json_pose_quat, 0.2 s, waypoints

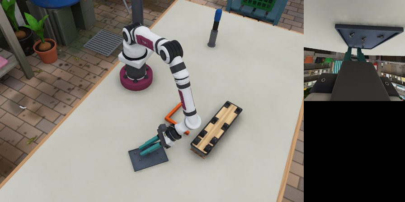R 251 -358 786, -59 -56 -58, 69 -72 0, 17. Camera 539 -804 1764, -31 55 -78, 87 49 1
{"arm": {"position": [0.251, -0.358, 0.786], "rotation": [0.170, 0.824, 0.330, -0.428], "gripper": 0.017}}

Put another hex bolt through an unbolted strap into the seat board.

{"arm": {"position": [0.252, -0.357, 0.779], "rotation": [0.170, 0.824, 0.331, -0.427], "gripper": 0.014}}
